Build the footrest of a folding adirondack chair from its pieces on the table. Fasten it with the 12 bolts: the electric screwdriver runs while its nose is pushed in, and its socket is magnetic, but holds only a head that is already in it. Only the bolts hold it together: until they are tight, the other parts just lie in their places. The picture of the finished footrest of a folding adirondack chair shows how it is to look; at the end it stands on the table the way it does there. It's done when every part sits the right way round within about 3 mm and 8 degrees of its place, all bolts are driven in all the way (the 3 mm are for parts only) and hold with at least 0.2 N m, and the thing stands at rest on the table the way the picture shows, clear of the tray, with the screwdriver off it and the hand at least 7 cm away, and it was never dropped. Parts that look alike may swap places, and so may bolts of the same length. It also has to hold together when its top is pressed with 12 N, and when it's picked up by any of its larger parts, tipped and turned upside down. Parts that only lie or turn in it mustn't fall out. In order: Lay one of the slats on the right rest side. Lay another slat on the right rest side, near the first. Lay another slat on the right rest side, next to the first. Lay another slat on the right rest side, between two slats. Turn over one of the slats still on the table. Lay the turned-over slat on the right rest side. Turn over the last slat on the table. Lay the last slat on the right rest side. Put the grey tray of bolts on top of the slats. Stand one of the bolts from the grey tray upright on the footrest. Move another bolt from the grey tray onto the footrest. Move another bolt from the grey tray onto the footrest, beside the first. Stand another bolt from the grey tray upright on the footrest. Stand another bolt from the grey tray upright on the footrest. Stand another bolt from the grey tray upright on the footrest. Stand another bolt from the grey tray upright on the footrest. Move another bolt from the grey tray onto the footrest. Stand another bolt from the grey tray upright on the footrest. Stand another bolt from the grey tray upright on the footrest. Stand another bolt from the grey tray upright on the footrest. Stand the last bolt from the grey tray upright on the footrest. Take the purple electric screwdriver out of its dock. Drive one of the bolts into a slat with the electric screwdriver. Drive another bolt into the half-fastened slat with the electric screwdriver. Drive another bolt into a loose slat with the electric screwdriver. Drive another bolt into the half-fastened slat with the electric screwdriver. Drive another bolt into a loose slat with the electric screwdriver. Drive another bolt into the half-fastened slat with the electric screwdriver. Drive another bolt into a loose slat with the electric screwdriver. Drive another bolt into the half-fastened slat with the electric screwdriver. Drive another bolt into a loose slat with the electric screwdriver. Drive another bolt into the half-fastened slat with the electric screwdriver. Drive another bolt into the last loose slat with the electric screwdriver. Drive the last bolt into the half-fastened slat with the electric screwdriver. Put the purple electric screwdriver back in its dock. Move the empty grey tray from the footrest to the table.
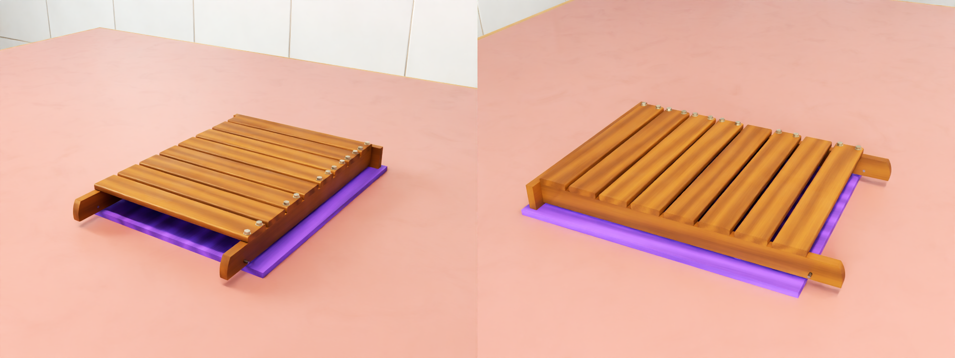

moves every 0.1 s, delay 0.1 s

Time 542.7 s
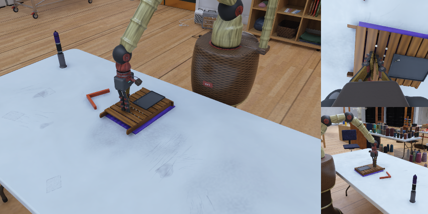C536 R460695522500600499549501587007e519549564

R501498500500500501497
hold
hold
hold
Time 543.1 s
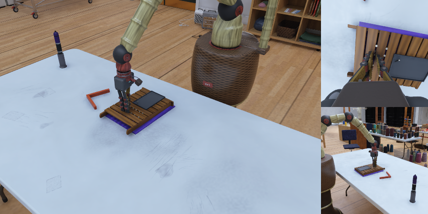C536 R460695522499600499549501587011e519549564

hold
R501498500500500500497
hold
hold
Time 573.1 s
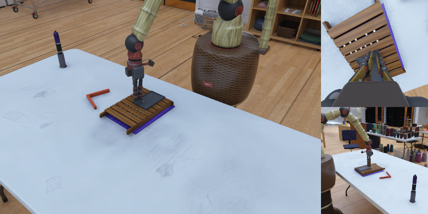C536 R471689538501600500451501587011e526537572

hold
hold
hold
hold
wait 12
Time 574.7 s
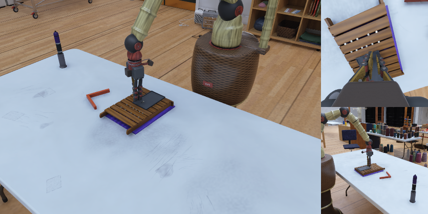C536 R471689538501600500449501586011e526537572

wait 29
R505499501
R513500503500499500500
R518501504
R517503503499499501500
R512505502
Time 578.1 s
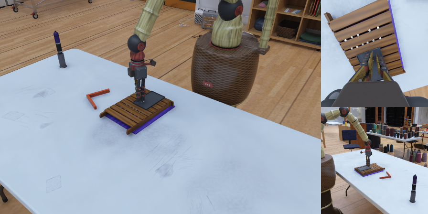C536 R475690538501600500448501585011e527536572

R506506502
R502506501
R501505501
R501503500
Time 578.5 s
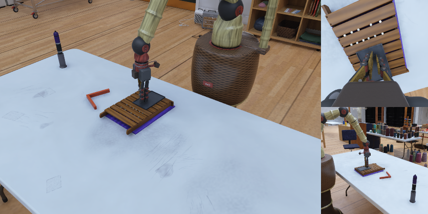C536 R478693539500600499447501585011e527537572

R501501501
R501500501
hold
R501499500
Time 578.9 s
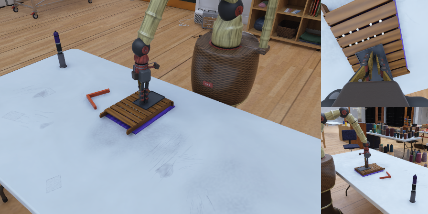C536 R478694539500600499447501585011e527538572

R501499500500500500496
hold
hold
hold
hold
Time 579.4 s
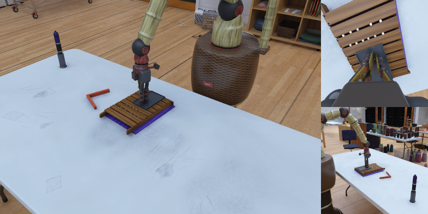C536 R478695539500600499447501585007e527538571

R501498501500500500497
hold
R501498500
hold
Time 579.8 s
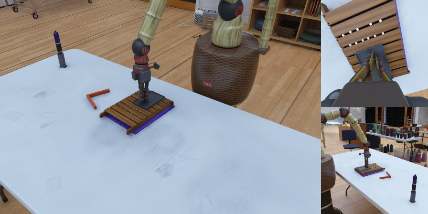C536 R478694539500600499447501585006e527538571

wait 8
R501497501
R500492501500501500500
R498488500500504500500
R491488499500511500500
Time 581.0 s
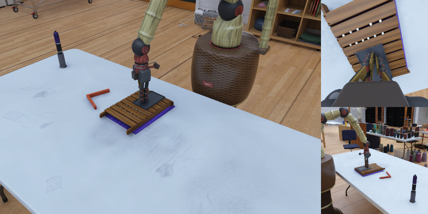C536 R478693539500600499449501586006e528536572

R485492498500518500500
R480495497500524500500
R477497496500528500500
R475498495500530500500
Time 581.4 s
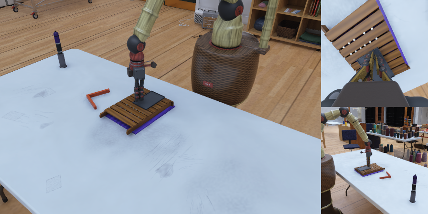C536 R472690538500600499471501596006e526537572

R475498496500531500500
R475498495500531501500
R475498495500530501500
R476499495500530501500
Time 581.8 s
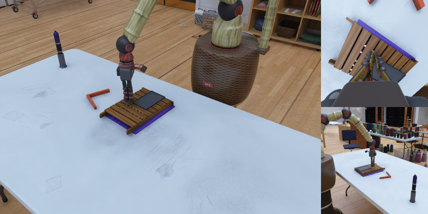C536 R460690535500600499522501597006e519543571

R476498495500529501500
R482499496500524500500
R487500497500518501500
R493501499500512501500
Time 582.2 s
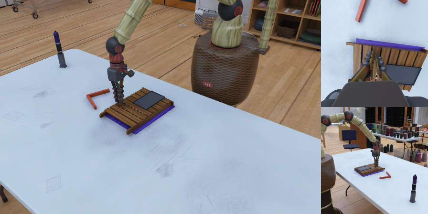C536 R451690533500600499555501583006e515547571

R496502500499508501500
R499501500
hold
hold
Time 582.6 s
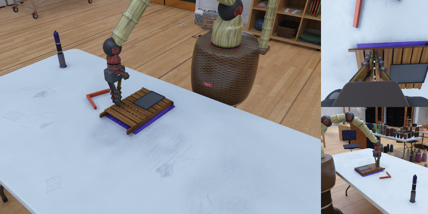C536 R448692533499600498566502575006e514549570

hold
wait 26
R501497500
R500497500500501500500
R500501500
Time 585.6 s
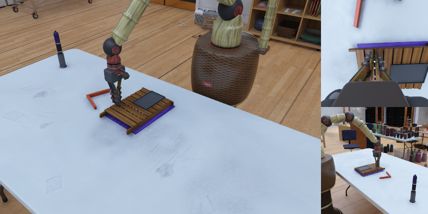C536 R448691532499600498566502575006e514549570

R501505501
R501506501
R501504500
R502502500
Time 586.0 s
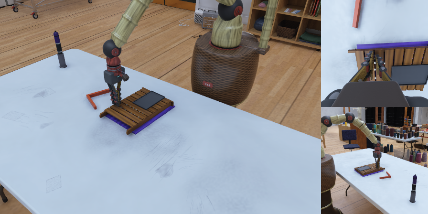C536 R448694533499600498566502575006e513550570

R502501501
hold
R501499501500500500503
R501498500
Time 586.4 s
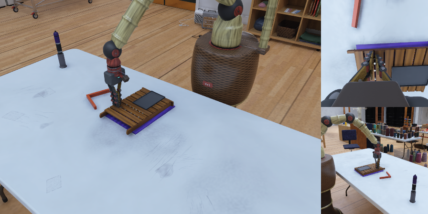C536 R448695533499600498566502575006e512551570

hold
hold
hold
hold
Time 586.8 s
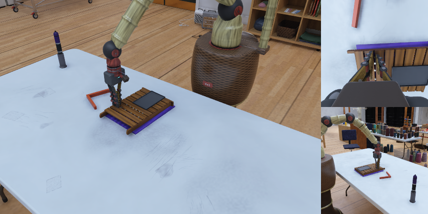C536 R448695533499600498566502575009e512551570

hold
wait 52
R501497500500500500540
R502492500500500500540
R502486501500500500540
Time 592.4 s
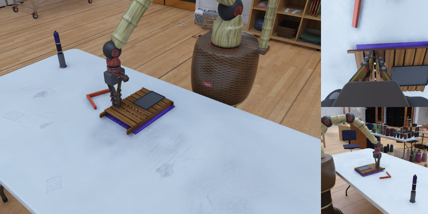C536 R448694533499600499566502575009e513551570

R502478501500500500540
R501473500500500500540
R500475499500500500540
R501482500501500500535
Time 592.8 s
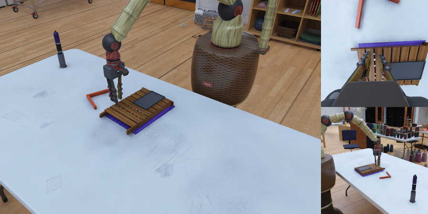C536 R448685533499600498566502575034e515545572

R500490500
R501496500
hold
hold
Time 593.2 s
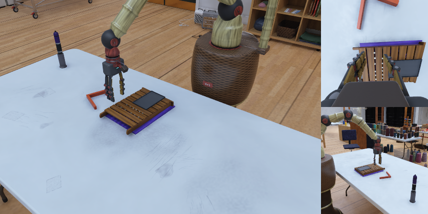C536 R448683532499600499566501575060e516544572

hold
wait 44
B500499500
B500494500
B500484500
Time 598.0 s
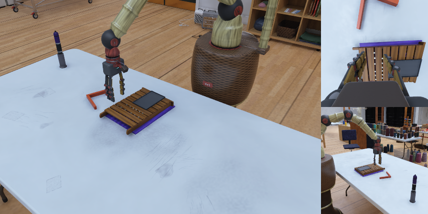C536 R448683533499600499566501575060e515544572

B500473499
B500463499
B500454499
B501446498
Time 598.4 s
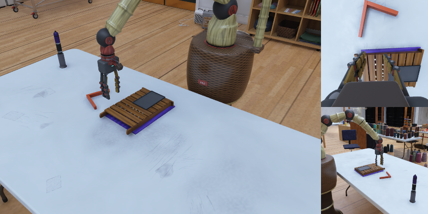C536 R437683541499600499567501575060e503544581

B501441498
B500438498
B500437498
B500437498
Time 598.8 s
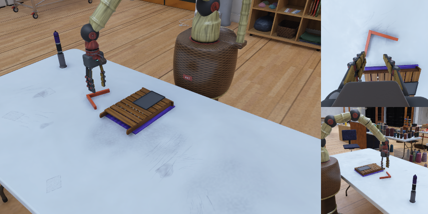C536 R418683554499600499567501574060e487544593

B500440498
B500445499
B500451499
B500459499
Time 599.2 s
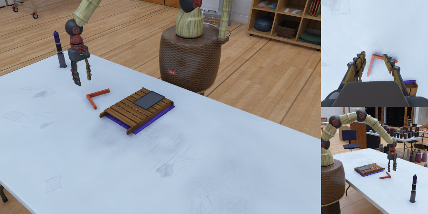C536 R394683572499600499567501574060e462544612

B500469499
B500479499
B500490500
hold
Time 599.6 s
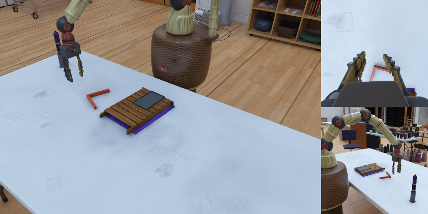C536 R385683580499600499568501574060e454543618

hold
hold
hold
hold
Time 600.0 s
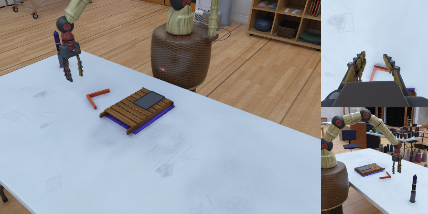C536 R385683580499600499567501574060e454544618

hold
hold
hold
hold
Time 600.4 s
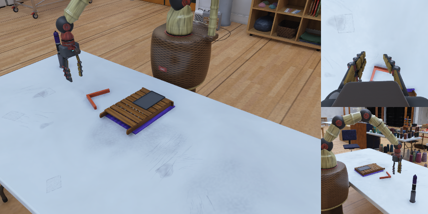C536 R385683580499600499568501574060e454544618

hold
hold
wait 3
R501495502
R499487506
